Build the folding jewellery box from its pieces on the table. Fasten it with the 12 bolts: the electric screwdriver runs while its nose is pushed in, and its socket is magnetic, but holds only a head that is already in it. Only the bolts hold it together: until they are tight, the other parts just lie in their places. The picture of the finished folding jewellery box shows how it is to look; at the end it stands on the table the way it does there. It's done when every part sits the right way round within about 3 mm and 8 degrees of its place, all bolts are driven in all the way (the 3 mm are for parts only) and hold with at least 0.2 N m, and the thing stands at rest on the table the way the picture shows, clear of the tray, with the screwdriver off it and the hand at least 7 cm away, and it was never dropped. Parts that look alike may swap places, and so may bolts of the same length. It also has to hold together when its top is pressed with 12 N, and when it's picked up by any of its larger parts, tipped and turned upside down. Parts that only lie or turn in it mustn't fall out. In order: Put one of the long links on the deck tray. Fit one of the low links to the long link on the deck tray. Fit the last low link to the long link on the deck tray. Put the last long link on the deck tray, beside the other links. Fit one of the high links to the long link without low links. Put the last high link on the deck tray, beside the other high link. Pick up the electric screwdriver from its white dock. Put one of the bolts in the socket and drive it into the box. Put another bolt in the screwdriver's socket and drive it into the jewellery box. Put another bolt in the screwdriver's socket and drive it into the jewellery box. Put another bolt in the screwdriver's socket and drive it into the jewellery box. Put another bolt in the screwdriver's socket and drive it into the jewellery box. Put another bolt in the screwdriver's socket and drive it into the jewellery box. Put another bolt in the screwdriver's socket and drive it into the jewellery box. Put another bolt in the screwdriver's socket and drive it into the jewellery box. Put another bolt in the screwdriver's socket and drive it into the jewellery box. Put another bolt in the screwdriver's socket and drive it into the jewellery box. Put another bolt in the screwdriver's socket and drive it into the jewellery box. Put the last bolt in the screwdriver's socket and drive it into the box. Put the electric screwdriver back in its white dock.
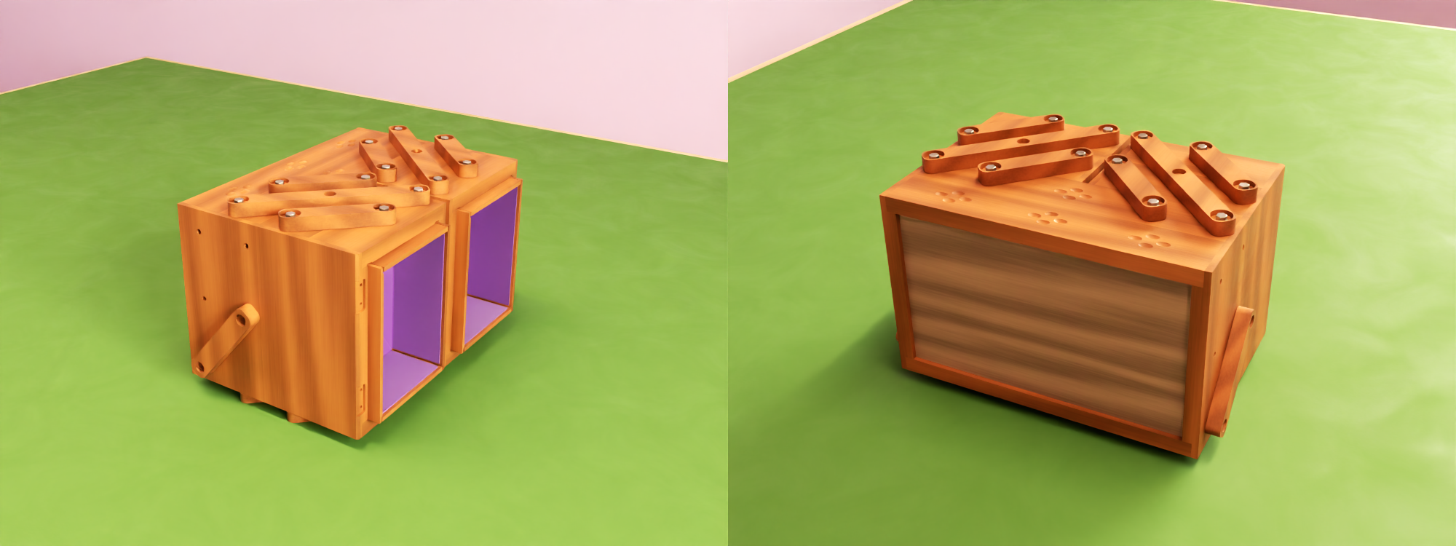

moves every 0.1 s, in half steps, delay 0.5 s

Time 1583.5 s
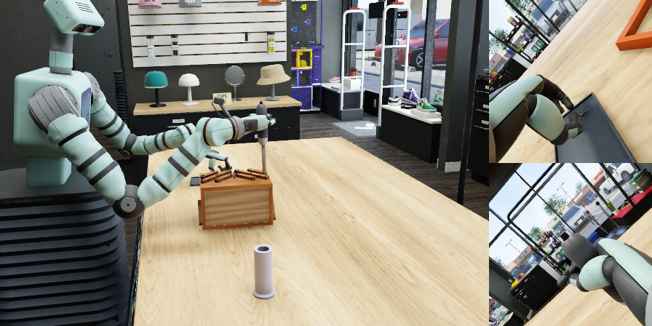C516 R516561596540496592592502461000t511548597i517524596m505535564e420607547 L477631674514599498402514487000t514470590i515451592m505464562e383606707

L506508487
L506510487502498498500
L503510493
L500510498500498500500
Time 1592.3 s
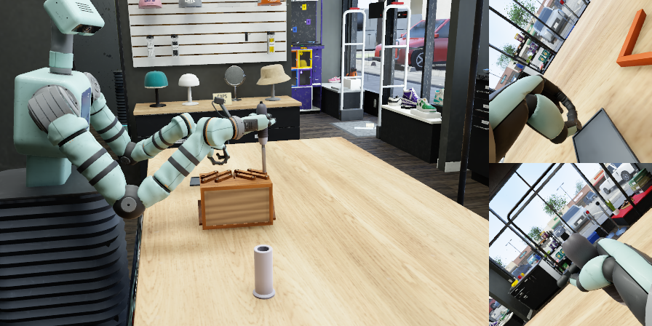C516 R516560596540496592592502460000t511548597i517524596m505535564e421607548 L476616668519596519402520498000t514466590i516456592m505463559e388610693

R453454562498472500500 L490470485532512497500
R447470567498470502500 L492472485532512495500
R446484571498468502500 L489474483534512495500
R444492573498466500500 L490478485534512495500e520484511
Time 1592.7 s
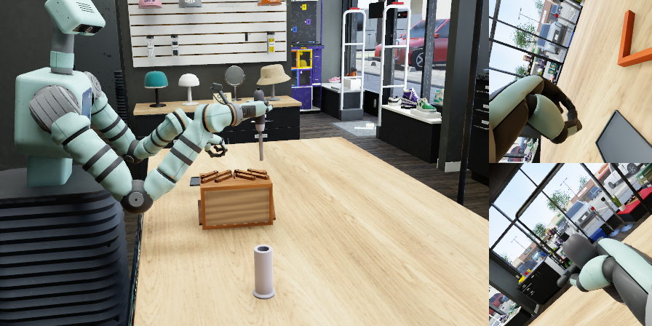C516 R511548603531494595595503469000t511548597i517524596m505536564e427602549 L475608665526587541403523512000t515466590i516456592m505463559e392608693

R442496573498466500500 L490480485532512495500
R442498573498466502500 L490480487532512495500t500499500
R444496575500466502500 L490482487534512495500i500502499
R444494575500466502500e520478509 L490484487534512495500
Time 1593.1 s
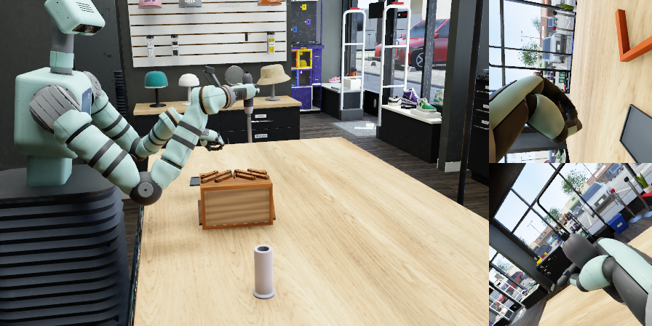C516 R502540615513495599599504487000t511548597i517524596m505536564e431599551 L474602662532575557406522525000t515466590i516456592m505463559e395607693

R442494573498466502500 L490486485532512495500
R442496571498464500500 L490486485532512495500
R438496574500464500500e519472521 L488486486532512495500t500498499e516476516
R440498576498464502500e523466517 L490490487530512496500
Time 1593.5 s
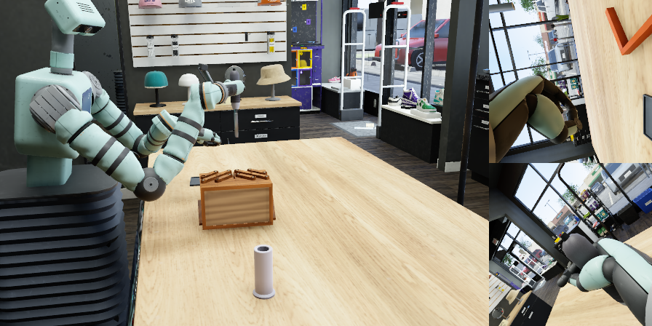C516 R487539633485495599599505515000t511548597i517524596m505536564e433596555 L472596659542555572410516540000t515466590i516456592m505463559e399603696

R444502573498466502500e524464523 L492492487526510496500
R442502571498464502500e522464527 L492496489520506499500
R442502569500464502500e523460531 L493498493514504500500
R450512560500470502500e518464526 L495498495506504499500
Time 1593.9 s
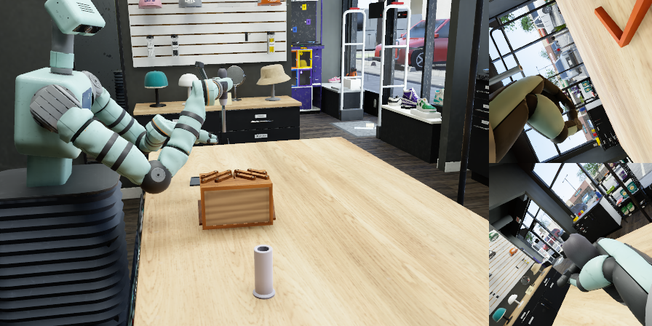C516 R474539650460495591591506540000t511548597i517524596m505536564e437591559 L470593656551534579415508552000t515466590i516456592m505463559e402599699

R462524546498478500500e511474519
R477528524498486500500e507486505
R491526505
R497514496
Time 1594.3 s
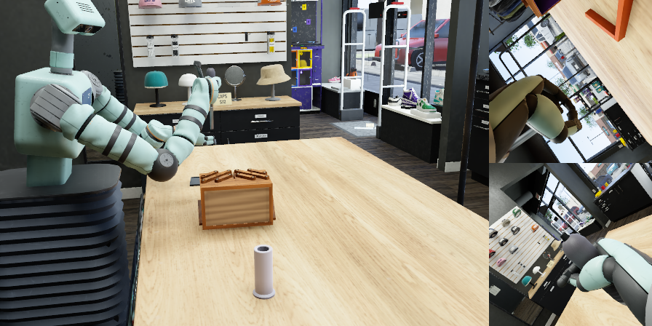C516 R460539666437494577577508564000t511548597i517524596m505536564e442583565 L469592654557518580418500558000t515466590i516456592m505463559e404597700

R497504496
R498498498
R498496500500500498500
hold
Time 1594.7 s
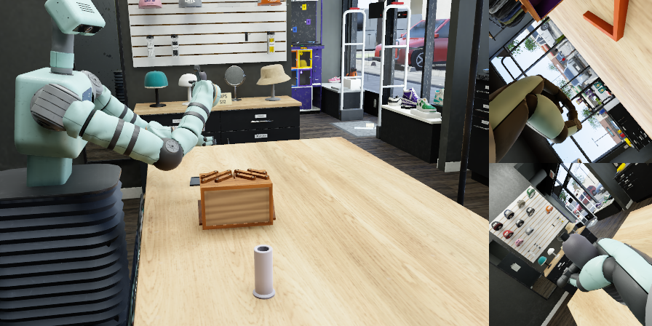C516 R453545674426493567566509574000t511548597i517524596m505536564e443581567 L469592654558517580419499559000t515466590i516456592m505463559e404597700

hold
hold
hold
hold
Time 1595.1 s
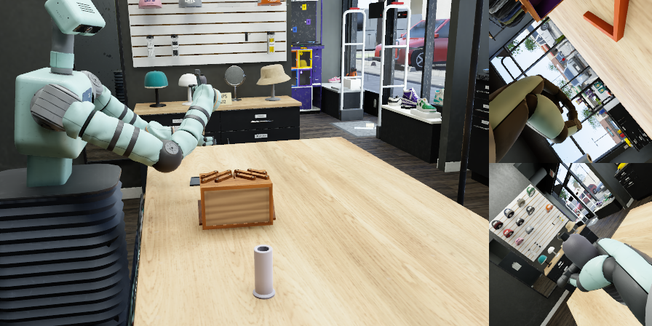C516 R453547674426493567567509574000t511548597i517524596m505536564e443581567 L469592654558517580419499559000t515466590i516456592m505463559e404597700

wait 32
Li500502498
hold
hold
Lt500499500
hold
hold
Lt500498499i500502499
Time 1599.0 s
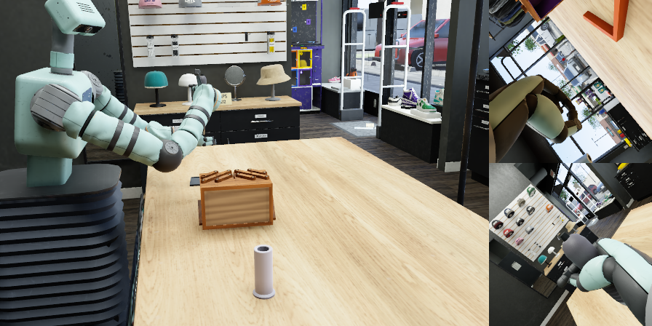C516 R453547674426493567567508574000t511548597i517524596m505536564e443581567 L469592654558517580419499559000t515466590i516456592m505463559e404597700

hold
hold
hold
hold
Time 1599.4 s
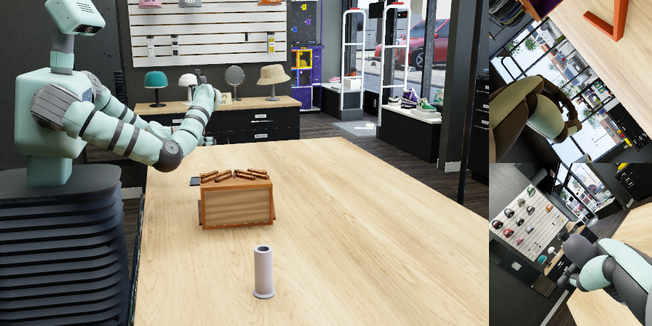C516 R453547674426493567567508574000t511548597i517524596m505536564e443581567 L469592654558517580419499559000t515467590i516456592m505463559e404597700

hold
hold
hold
hold
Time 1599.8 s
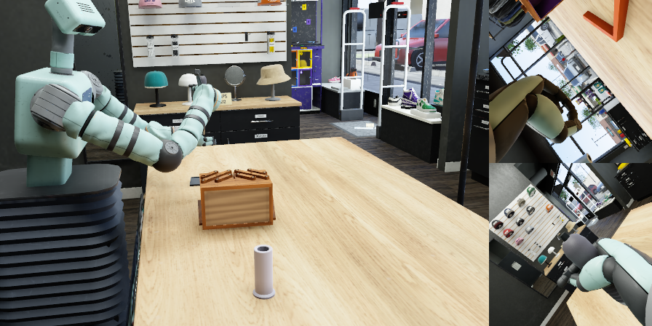C516 R453547674426493567567508574000t511548597i517524596m505536564e443581567 L469592654558517580419499559000t515466590i516456592m505463559e404597700

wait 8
Li500501500
hold
hold
Lt501498499
hold
hold
Li500502499
hold
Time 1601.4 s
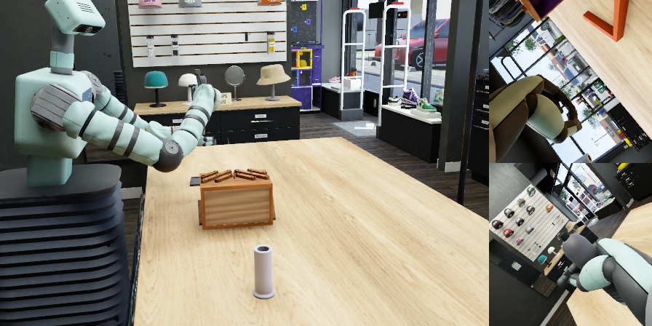C516 R453547674426493567567508574000t511548597i517524596m505536564e443581567 L469592654558517580419499559000t514466590i516456592m505463559e404597700

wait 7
R501492492500498500500
R506488483503494504500
R514484472507488505500
R519480463509482507500
R518482461509478507500t507511494
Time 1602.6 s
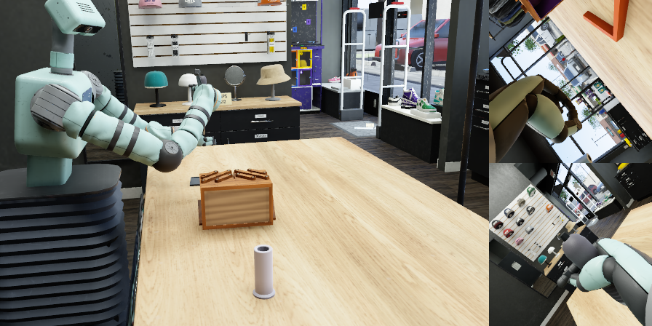C516 R453547674426493567567508574000t511548597i517524596m505536564e443581567 L469592654558517580419499559000t515466590i516456592m505463559e404597700

R515488463507474503500
R511492466504472499500
R509496468504474497500
R506502471502478498500t506510495
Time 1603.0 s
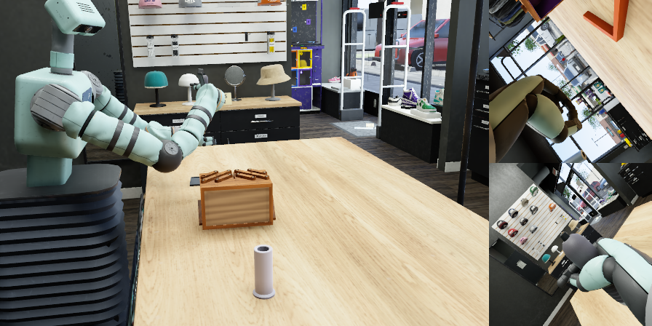C516 R456545669422489562561508579000t511548597i517524596m505536564e443582566 L469592654558517580419499559000t515466590i516456592m505463559e404597700

R504506475502480498500
R503508479502486498500
R502510486500490498500
R501506492
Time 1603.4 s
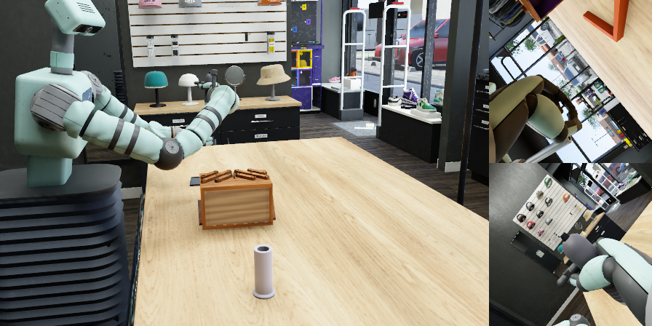C516 R459543661412484545545505589000t511548597i517524596m505536564e444578568 L469592654558517580419499559000t515466590i516456592m505463559e404597700

R499500496
hold
hold
hold
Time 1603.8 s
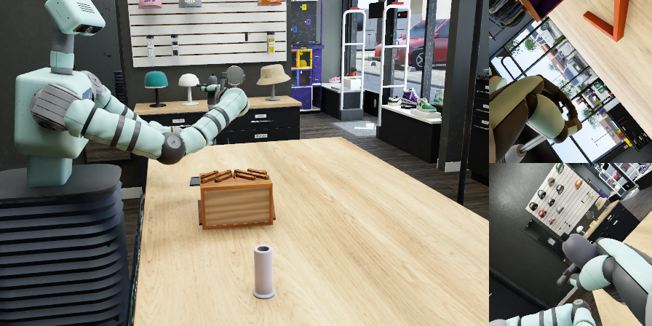C516 R461546656407484534534504594000t511548597i517524596m505536564e445576569 L469592654558517580419499559000t515466590i516456592m505463559e404597700

hold
hold
hold
hold
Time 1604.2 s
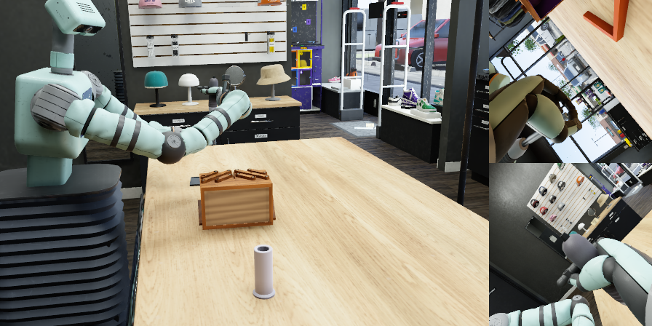C516 R461546655407485532532504595000t511548597i517524596m505536564e445576569 L469592654558517580419499559000t515466590i516456592m505463559e404597700

hold
hold
R496496499502500500500
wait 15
Rt507510495
hold
hold
Lt500499499
hold
hold
hold
hold
hold
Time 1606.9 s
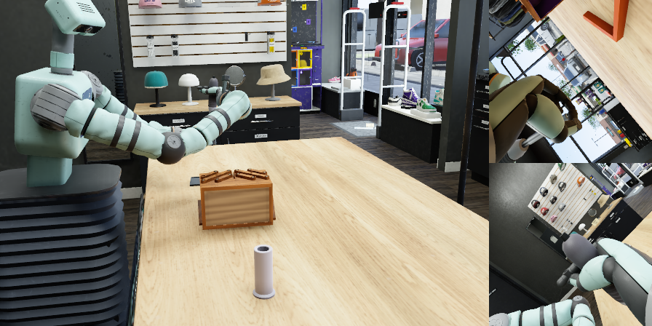C516 R461546655407484532532504595000t511548597i517524596m505536564e445576569 L469592654558517580419499559000t515466590i516456592m505463559e404597700

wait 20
R499496496
R503494493500500500500
R505494493500500502500
R505494495
R503494495500500500500
hold
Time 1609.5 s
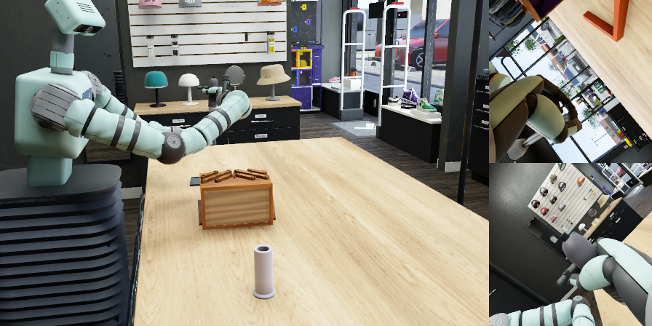C516 R461546655407484532532504595000t511548597i517524596m505536564e445576569 L469592654558517580419499559000t515467590i516456592m505463559e404597700

hold
hold
hold
hold
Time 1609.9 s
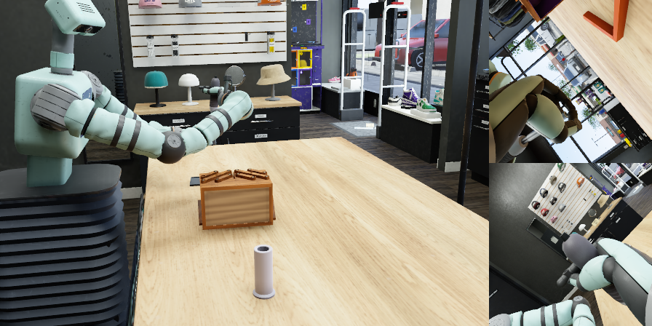C516 R463546654407483532532504595000t511548597i517524596m505536564e445576569 L469592654558517580419499559000t515467590i516456592m505463559e404597700

hold
hold
hold
hold
Li501502498
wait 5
